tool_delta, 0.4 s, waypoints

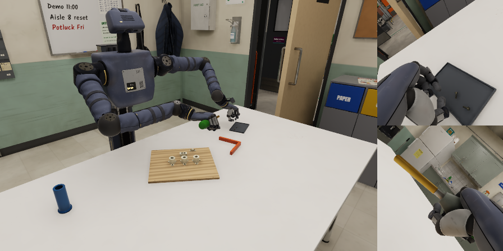R 127 462 952, 50 80 -32, 82 -56 -14, 0, tips 36 63 103, 19 34 72, 6 33 72, -9 28 69, -21 28 68. L 292 578 1365, 16 98 -9, -78 7 -63, 3, tips 18 -34 107, 18 -60 108, 6 -43 75, -10 -40 66, -21 -39 59. Camera 624, 0 41 91, 100 0 0

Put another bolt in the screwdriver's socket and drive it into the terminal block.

R500500499500500500500t498502499i502510485m499509483r499511480l499511479 L509497523507497457499t500500500i500500500m500499500r500500500l500500500
